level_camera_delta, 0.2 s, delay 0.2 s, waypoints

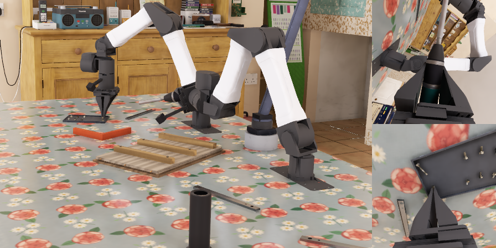R -285 458 2127, 0 100 1, -99 -1 15, 2. L -17 345 1914, -21 -3 98, -31 -95 -10, 34. Camera 473, 0 22 98, 100 -2 0

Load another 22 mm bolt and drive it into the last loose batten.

R498495499500501500499 L501500500500500500490
